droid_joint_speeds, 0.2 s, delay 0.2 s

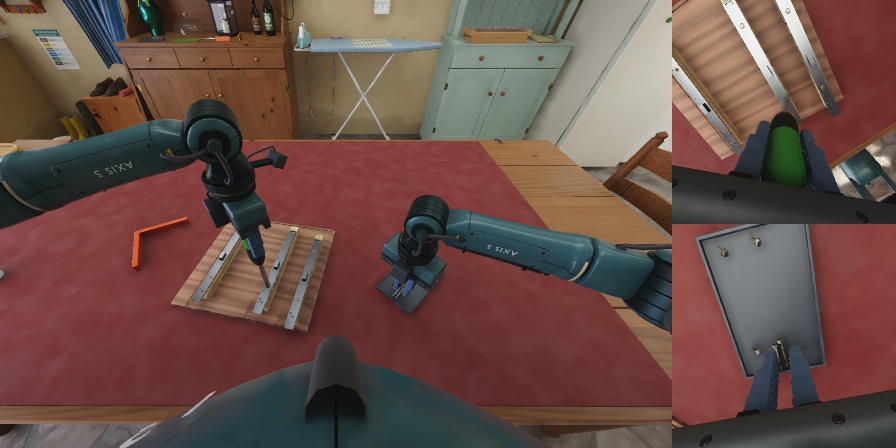R joints 61 40 -80 106 -113 88 109, 415 -146 32, 1 0 -100, -70 -72 -1, 13. L joints 83 42 -79 112 -93 97 16, 414 148 179, 0 -1 -100, -80 -60 0, 31. Torso joints 360. Base. Head 0 45. Camera 110 0 531, 71 0 -71, 0 -100 0

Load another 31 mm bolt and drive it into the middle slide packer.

[0.00, 0.00, 0.00, 0.00, 0.00, 0.00, 0.00, 0.88, 0.00, 0.00, 0.00, 0.00, 0.00, 0.00, 0.00, 1.00, 0.000, 0.000, 0.000, 0.00, 0.00, 0.00]
